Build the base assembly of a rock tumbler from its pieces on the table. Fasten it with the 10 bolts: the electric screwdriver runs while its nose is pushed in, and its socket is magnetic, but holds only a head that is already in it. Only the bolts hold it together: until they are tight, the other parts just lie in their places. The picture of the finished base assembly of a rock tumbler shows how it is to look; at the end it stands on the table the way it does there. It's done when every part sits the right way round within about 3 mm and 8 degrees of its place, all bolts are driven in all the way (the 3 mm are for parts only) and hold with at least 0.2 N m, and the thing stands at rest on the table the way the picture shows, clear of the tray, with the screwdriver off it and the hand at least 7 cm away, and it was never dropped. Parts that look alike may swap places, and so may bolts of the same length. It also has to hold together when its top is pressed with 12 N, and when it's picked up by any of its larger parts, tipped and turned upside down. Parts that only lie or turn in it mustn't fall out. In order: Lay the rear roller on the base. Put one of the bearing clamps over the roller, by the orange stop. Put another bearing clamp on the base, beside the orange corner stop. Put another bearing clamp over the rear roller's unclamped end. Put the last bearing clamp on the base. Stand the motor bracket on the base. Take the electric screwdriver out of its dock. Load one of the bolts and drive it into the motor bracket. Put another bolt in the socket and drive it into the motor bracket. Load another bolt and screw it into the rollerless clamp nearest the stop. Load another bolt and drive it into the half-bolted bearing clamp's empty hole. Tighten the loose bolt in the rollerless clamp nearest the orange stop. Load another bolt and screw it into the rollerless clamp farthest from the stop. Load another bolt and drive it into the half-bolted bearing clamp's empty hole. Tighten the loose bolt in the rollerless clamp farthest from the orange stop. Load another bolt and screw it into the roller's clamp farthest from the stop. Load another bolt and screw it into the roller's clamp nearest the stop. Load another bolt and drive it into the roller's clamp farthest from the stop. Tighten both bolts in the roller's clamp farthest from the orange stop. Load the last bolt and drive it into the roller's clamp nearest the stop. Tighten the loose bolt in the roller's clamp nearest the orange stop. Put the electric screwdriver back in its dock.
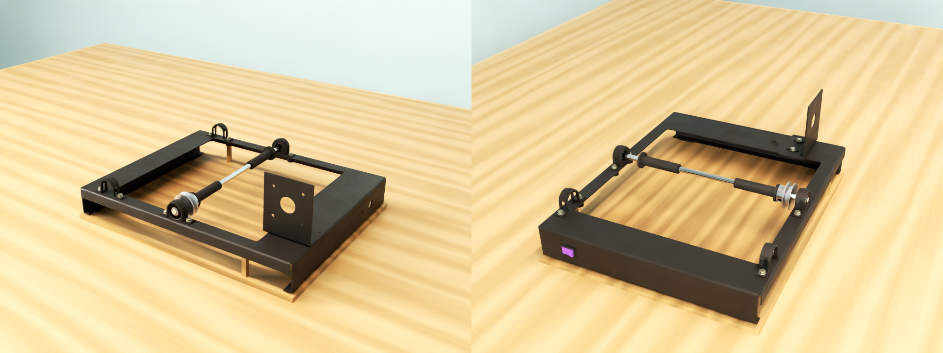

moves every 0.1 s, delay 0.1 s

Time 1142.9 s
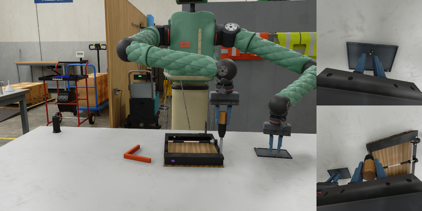C513 R563581497498600501401498513031e461506569 L631622520501600499406501533022e717533609

hold
hold
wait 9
R500500501501500501500
R502498499502500502500
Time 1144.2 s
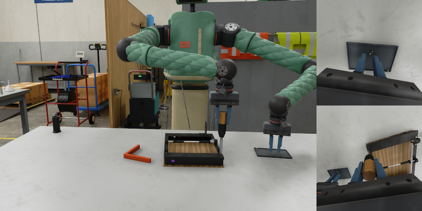C513 R563581497498600501401498513031e461505569 L631622520501600499406501533022e717533609

R500497499502500501500
R494497499502500495500
R493498499
R500497499501500502500
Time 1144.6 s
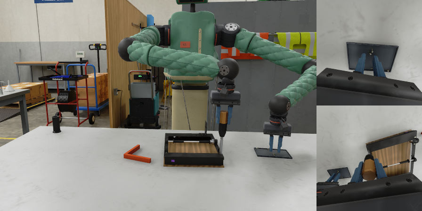C513 R562581496501600505401501513031e460506570 L631622520501600499406501533022e717533609

R504497500
R498497501500500499500
R495496501
R500496501500500502500
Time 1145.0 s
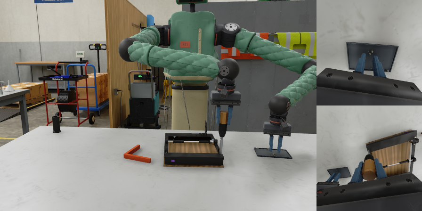C513 R562581496500600505401499513031e461506570 L631622520501600499406501533022e717533609

R503495501
R498495501500501498500
R494495502500501495500
R497496502500500499500
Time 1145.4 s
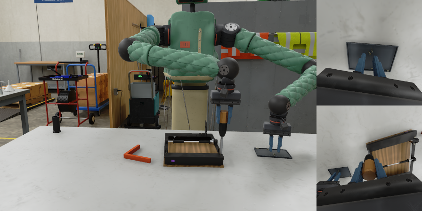C513 R562580496500600506401499513031e460506570 L631622520501600499406501534022e717533609

R502495501500500502500
hold
hold
hold
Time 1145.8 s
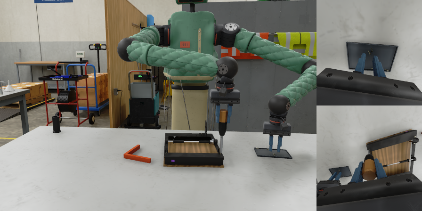C513 R563579496499600506401498513031e462505569 L631622520501600499406501533022e717533609

hold
hold
hold
R499498501
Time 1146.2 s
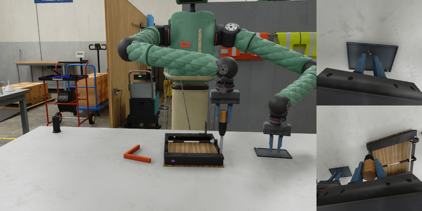C513 R563579496499600506401498513031e462505569 L631622520501600499406501533022e717533609

hold
hold
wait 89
L499499501500498500491
L499502502500493500500
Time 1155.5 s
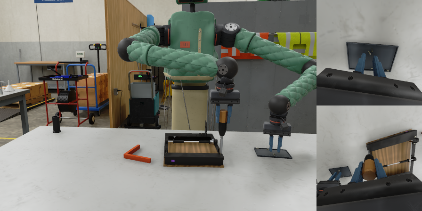C513 R563579496499600506401498513031e462505569 L631622520501600499406501533022e717533609

L499503502500491500500
L499501501500494500500
hold
L499498501
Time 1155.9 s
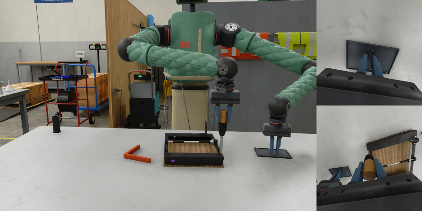C513 R563579496499600506401498513031e462505569 L631623520501600499403501524013e717534609

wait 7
L499499501
L499500500
L499502500
L500502501
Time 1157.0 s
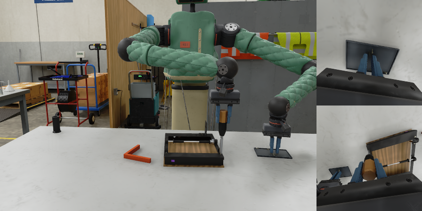C513 R563579496499600506401498513031e462505569 L631624520501600499403501524013e716534609

L500502501
L499501501
L499501501
hold
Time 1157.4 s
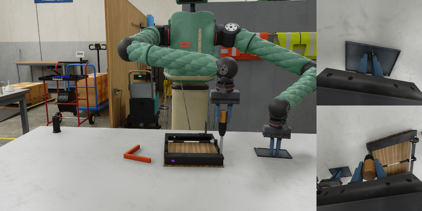C513 R563579496499600506401498513031e462505569 L631625520501600499403501524013e716535609

L499498501
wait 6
L500498501500500499497
hold
L499498501499500500500
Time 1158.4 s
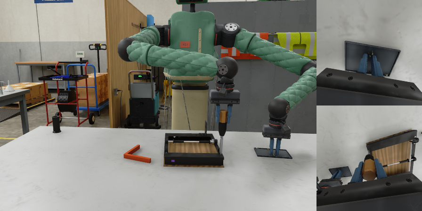C513 R563579496499600506401498513031e462505569 L631625520502600499403502524010e716535609

L499498501499500500497
hold
hold
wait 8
L501496501
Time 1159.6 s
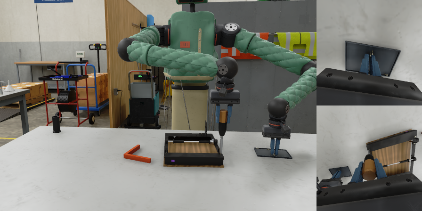C513 R563579496499600506401498513031e462505569 L631625520501600499403502524006e716535609

L502492501
L507491502
L512494503
L514498503
